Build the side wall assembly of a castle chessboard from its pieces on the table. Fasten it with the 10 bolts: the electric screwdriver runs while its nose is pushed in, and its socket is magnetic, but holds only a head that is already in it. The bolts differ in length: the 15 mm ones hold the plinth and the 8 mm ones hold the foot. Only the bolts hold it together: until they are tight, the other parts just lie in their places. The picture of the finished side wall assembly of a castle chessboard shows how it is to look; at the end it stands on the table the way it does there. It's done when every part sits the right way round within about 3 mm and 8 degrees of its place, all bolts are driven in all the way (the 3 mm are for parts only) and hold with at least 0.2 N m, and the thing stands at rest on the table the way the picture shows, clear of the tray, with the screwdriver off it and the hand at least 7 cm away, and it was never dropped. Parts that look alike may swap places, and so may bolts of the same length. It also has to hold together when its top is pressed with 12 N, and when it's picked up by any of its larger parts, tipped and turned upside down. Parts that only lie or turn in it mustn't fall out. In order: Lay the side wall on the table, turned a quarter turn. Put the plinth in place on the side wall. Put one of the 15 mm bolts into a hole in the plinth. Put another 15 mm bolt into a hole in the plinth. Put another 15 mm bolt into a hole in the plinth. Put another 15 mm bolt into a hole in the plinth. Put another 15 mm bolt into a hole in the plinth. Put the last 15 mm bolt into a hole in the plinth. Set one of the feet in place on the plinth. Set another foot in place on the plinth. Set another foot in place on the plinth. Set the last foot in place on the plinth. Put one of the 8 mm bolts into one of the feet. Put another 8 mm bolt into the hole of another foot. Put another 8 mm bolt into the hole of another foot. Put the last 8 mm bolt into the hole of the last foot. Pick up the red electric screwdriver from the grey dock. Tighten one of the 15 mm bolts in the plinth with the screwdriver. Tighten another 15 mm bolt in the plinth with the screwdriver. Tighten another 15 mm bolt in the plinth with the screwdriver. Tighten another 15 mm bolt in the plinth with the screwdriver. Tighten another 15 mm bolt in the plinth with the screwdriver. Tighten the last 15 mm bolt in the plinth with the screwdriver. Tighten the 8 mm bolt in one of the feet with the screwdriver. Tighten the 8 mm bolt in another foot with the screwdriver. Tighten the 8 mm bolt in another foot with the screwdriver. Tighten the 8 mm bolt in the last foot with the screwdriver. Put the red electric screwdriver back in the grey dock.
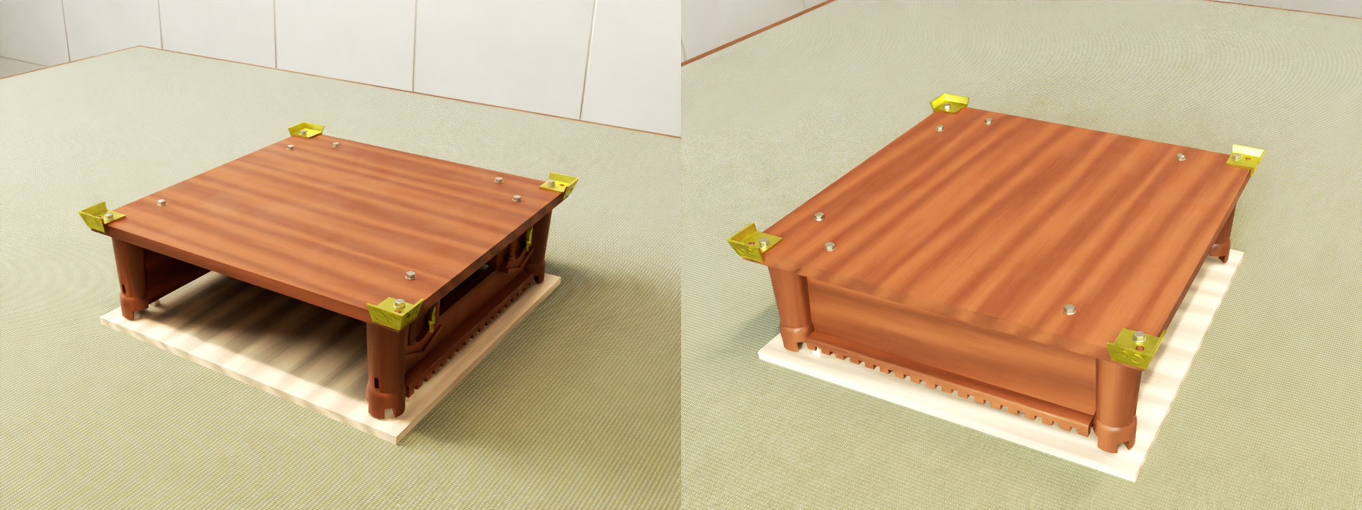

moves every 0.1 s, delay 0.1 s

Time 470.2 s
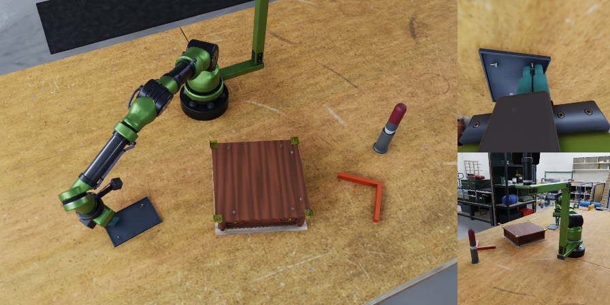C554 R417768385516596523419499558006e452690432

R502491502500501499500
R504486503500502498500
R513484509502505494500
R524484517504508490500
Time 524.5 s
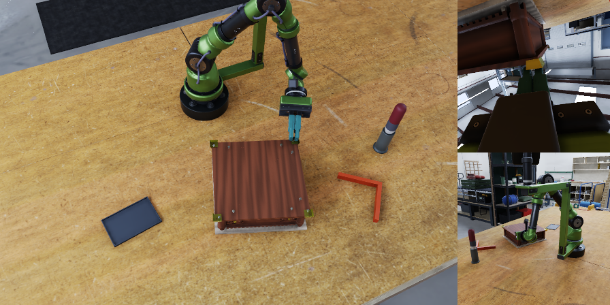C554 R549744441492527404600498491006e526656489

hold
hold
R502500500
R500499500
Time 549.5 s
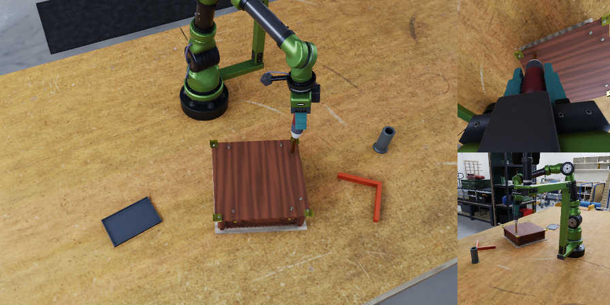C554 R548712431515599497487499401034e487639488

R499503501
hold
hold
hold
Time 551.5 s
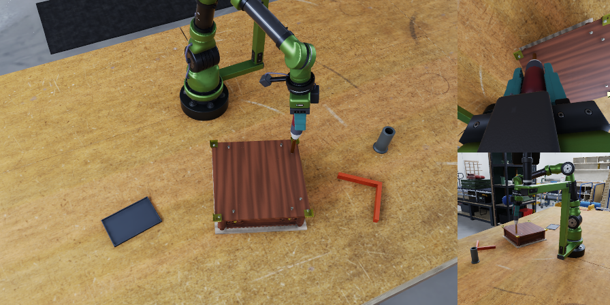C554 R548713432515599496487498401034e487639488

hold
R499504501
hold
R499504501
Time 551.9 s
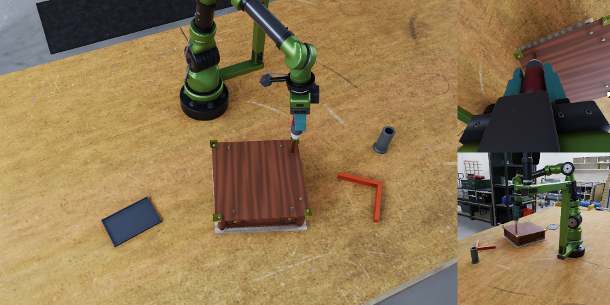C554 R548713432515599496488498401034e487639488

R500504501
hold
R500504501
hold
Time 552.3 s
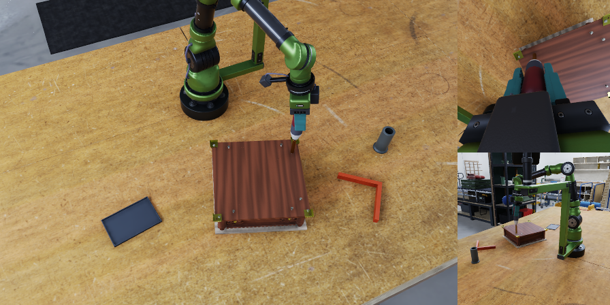C554 R548713432515599496487498401034e487639488

hold
R499505501
hold
hold
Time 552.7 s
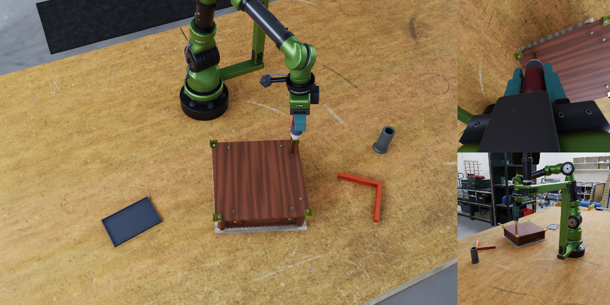C554 R548714432515599496488498401034e487639488

hold
hold
hold
R500504501
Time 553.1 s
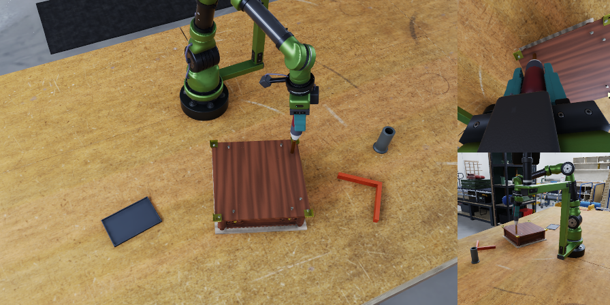C554 R548714432515599496488498401034e487639488

R500505501
hold
hold
hold
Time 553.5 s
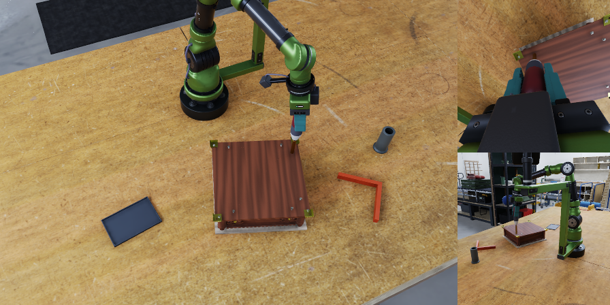C554 R548714432515599496488498401034e487639488

hold
hold
R499505501
hold
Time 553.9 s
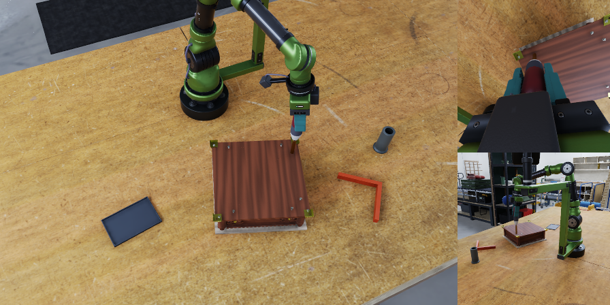C554 R548714432515599496488498401034e487639488

hold
hold
hold
hold
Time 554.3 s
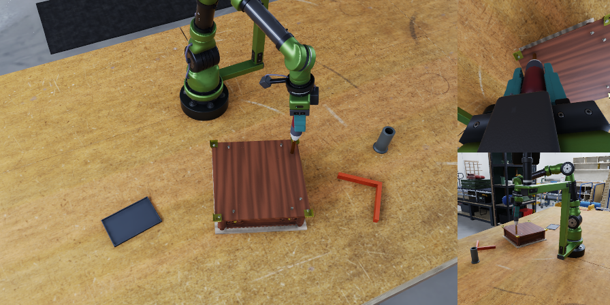C554 R548714432515599496488498401034e487639488

R500505501
hold
hold
hold
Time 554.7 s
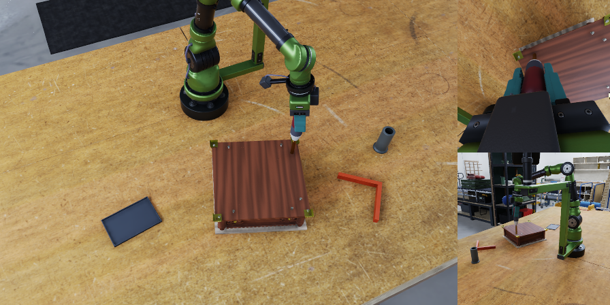C554 R548715431515599496488498401034e487639488

R499505501
hold
hold
hold
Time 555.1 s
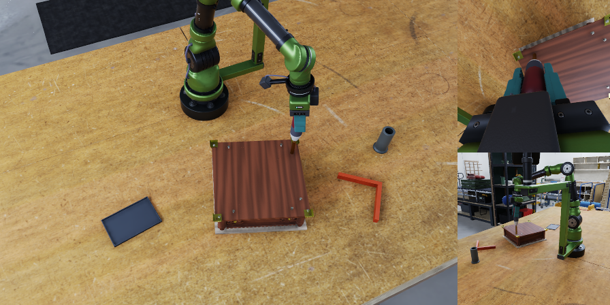C554 R548715431515599496488498401034e487639488

hold
hold
hold
hold
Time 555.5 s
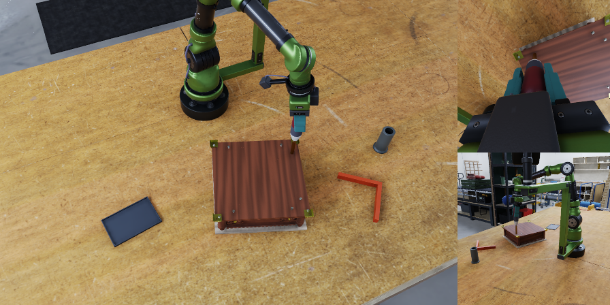C554 R548715432515599497488498401034e487640488

hold
hold
hold
hold
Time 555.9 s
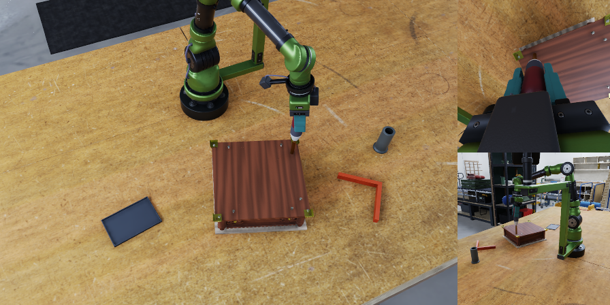C554 R548715432515599497488498401034e487640488

hold
hold
hold
hold
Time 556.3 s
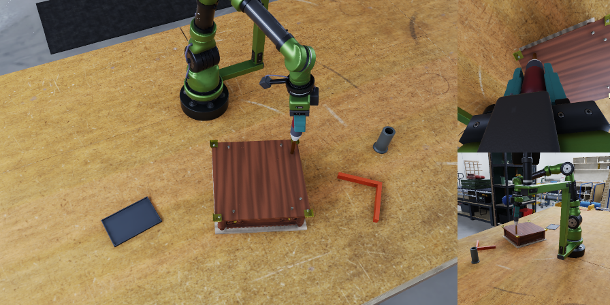C554 R548715432515599497488498401034e487640488

hold
hold
hold
hold
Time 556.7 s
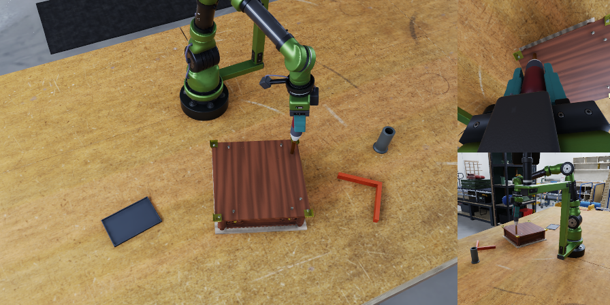C554 R548715432515599497488498401034e487640488

hold
hold
hold
R500502500500500500500
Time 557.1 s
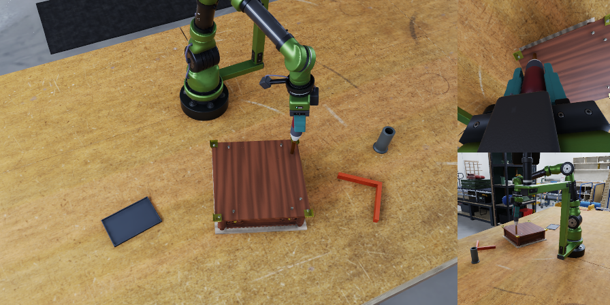C554 R548715432515599497488498401034e487640488

R498501501499500499500
R496501503497500496500
R492501506494500494500
R489501510491500491500
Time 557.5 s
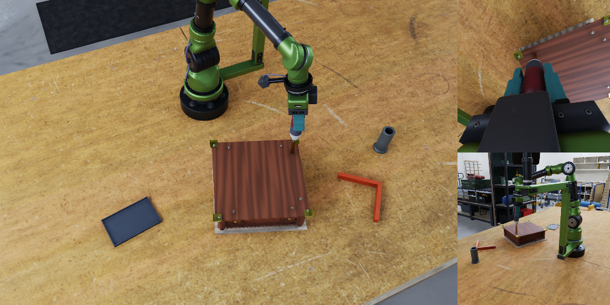C554 R547714432517598495488497401034e486639490

R487502512489500489500
R487503513489500489500
R487504512490500490500
R488504511491500491500
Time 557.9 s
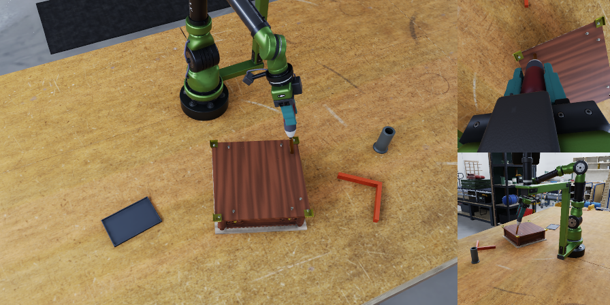C554 R542715437533592481486485402034e477638506

R490502509492500493500
R494496506495500496500
R497490502499500501500
R501486499504500505500
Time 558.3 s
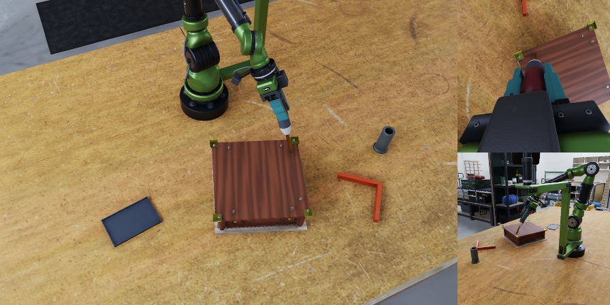C554 R538715441544585471484475404034e469640517

R505485496508501509500
R509485494513501514500
R510485493515500516500
R508487494514500515500
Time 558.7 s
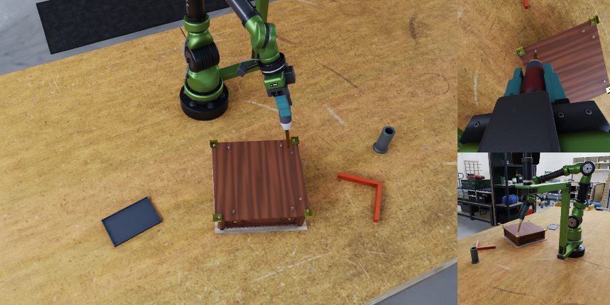C554 R540709440531593481486485402034e475639510

R506491496511501511500
R505498498506500506500
R503504499503500503500
R500505500501500501500
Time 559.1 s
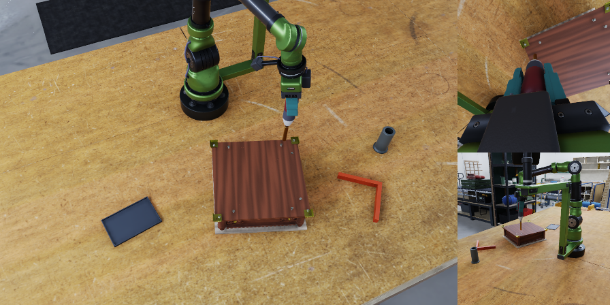C554 R543706438514599496487498401034e482638496

R499502500
R500500500
hold
hold
hold
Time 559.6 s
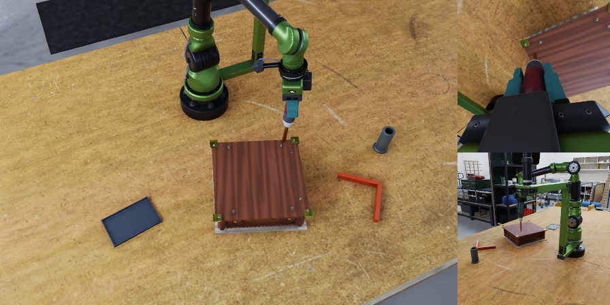C554 R543707438513599497487499401034e483638496

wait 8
R499501500500500499500
R498502500
R496503500
R496505500
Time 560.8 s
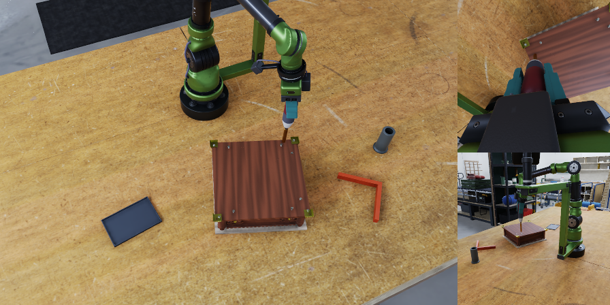C554 R542708438514599497487499401034e483638496

R496505500
R497504500
R499503500
R500503500
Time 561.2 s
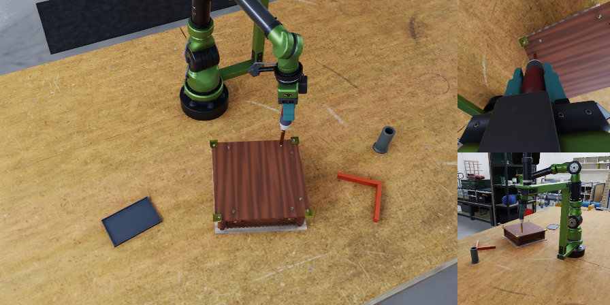C554 R541711438514599497487499401034e482638496

R500502501
R500502501
R500501501500500499500
R499501501
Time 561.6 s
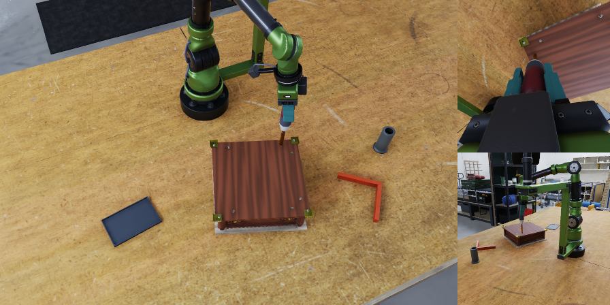C554 R541712438515599497487499401034e482638496

R499502501
R499503501
hold
hold
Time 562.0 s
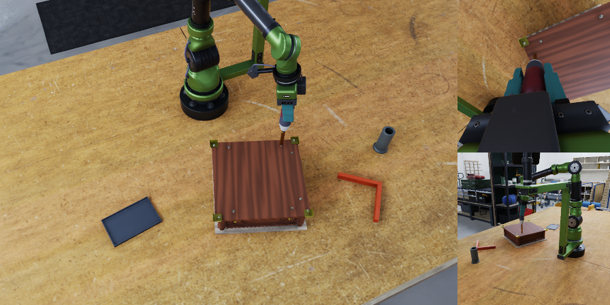C554 R541712438516599497487499401034e482638497

hold
hold
hold
hold
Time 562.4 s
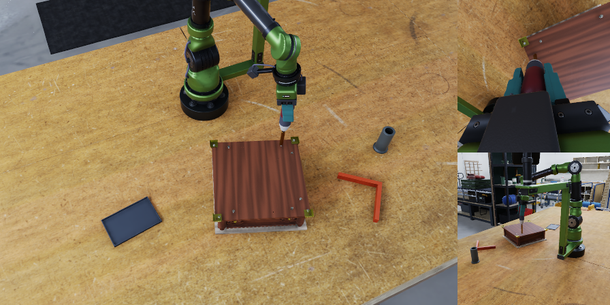C554 R541712438516599497487499401034e482638497

hold
R500503501
R499503501
hold
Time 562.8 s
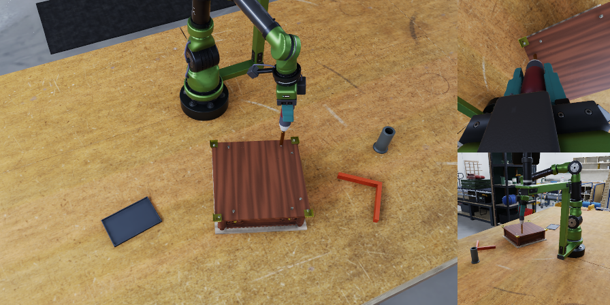C554 R541712438516599497487499401034e482638497

R499503501
hold
hold
hold
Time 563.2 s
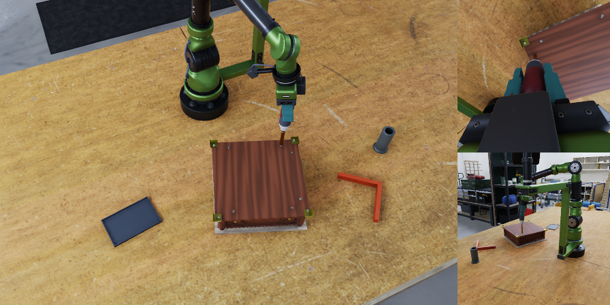C554 R541712438516599497487499401034e482638497

R499504500
hold
hold
hold
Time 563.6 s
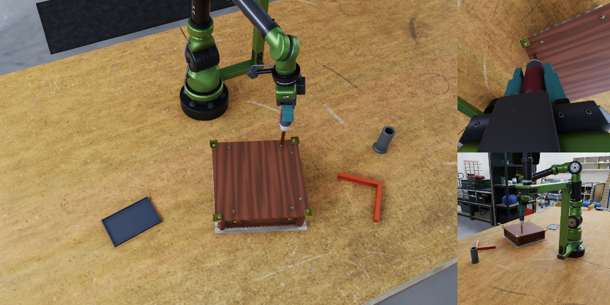C554 R541712438517599497487499401034e482638497

hold
R499504501
hold
hold
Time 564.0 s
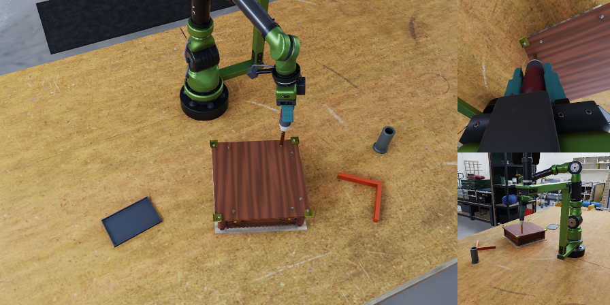C554 R541713438516599497487499401034e482638497

hold
R499503501
R499504501
hold
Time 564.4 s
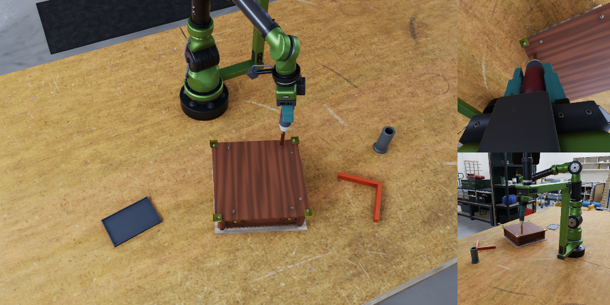C554 R541713438516599497487499401034e482638497

hold
hold
hold
hold
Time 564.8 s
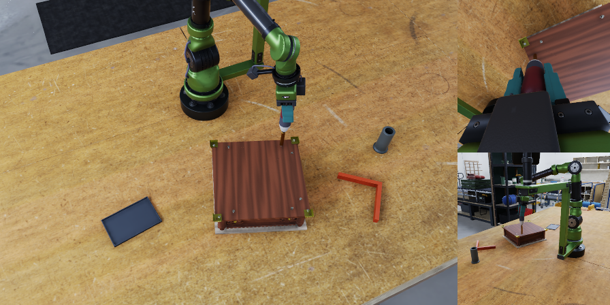C554 R541713438516599497487499401034e482638497

R499504500
hold
hold
hold
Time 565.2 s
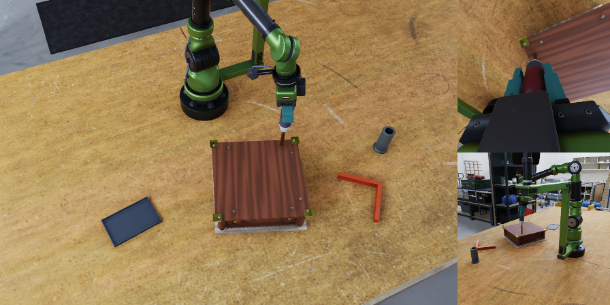C554 R541713438516599497487499401034e482638497

R499504501
hold
hold
R499504501
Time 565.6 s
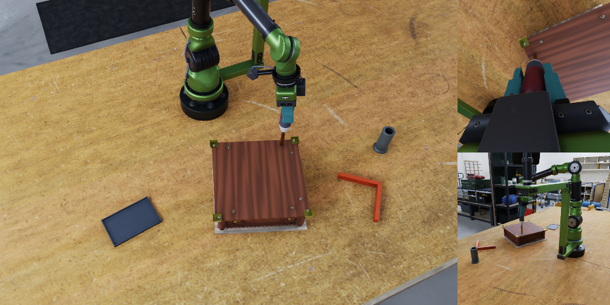C554 R541713438516599497487499401034e482638497

hold
hold
hold
R499504501
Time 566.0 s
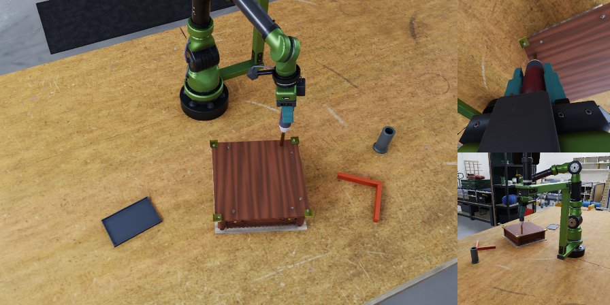C554 R541714438516599497487499401034e482638497

hold
hold
R499504501
hold
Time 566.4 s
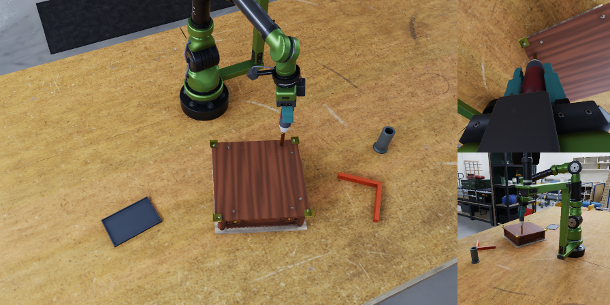C554 R541714438516599497487499401034e482638497

hold
R499504500
hold
hold
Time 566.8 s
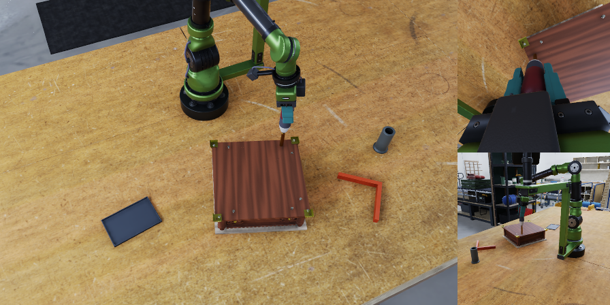C554 R541714438516599497487499401034e482638497

R499504501
hold
hold
hold
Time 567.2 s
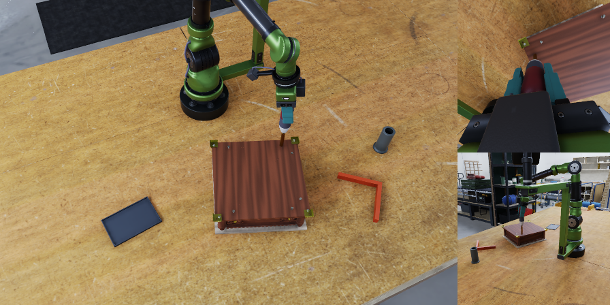C554 R541714438516599497487499401034e482638497

hold
hold
hold
hold
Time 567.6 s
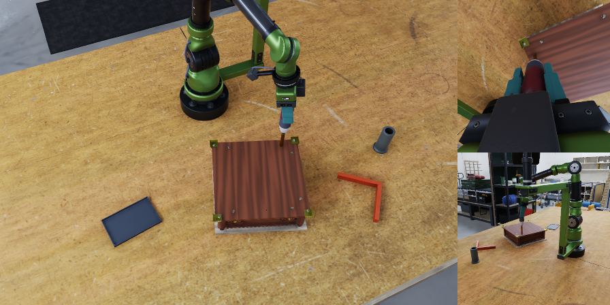C554 R541714438516599497487499401034e482638497

hold
hold
hold
hold
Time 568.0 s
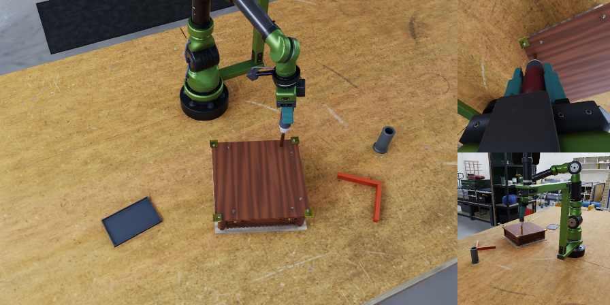C554 R541714438516599497487499401034e482638497

hold
hold
hold
hold
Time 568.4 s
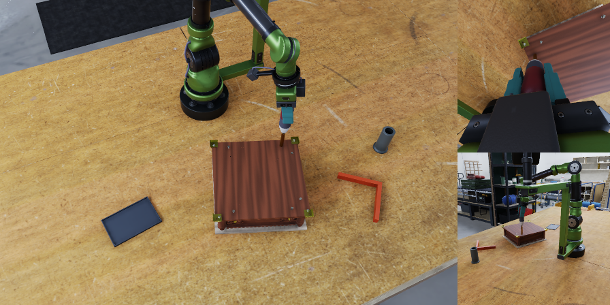C554 R541714438516599497487499401034e482638497

hold
hold
hold
hold
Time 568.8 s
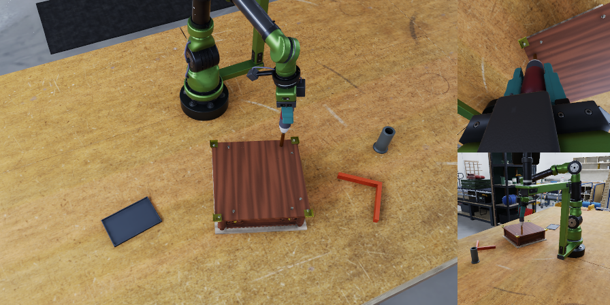C554 R541714438516599497487499401034e482638497

hold
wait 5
R499502500
R499501499
R497500499501500498500
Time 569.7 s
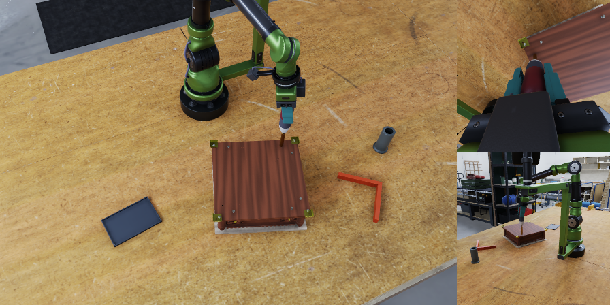C554 R541714438516599497487499401034e482638497

R493500499501500494500
R488501499501500490500
R484502499501500487500
R483502499500500486500
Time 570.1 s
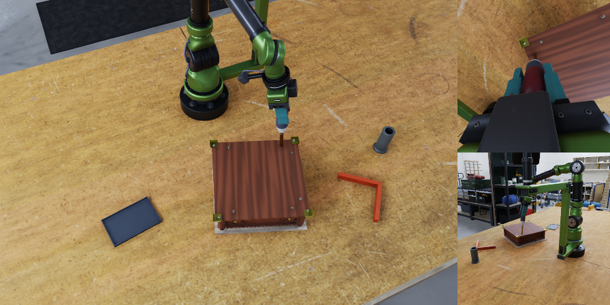C554 R537714438527596499487502401034e480638500

R483503499501500486500
R483504499501500486500
R484503499500500487500
R488499499500500490500
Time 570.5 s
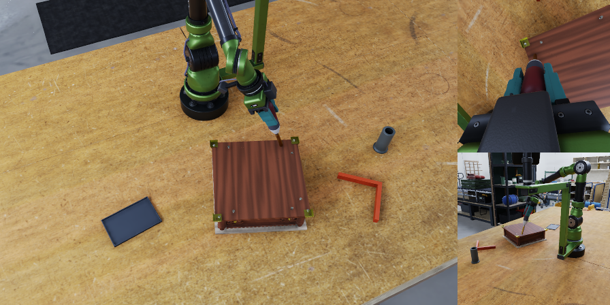C554 R529715437548588500488506401034e476638505

R492494499500501494500
R492488498500503500500
R488486496500505505500
R480486493500509511500
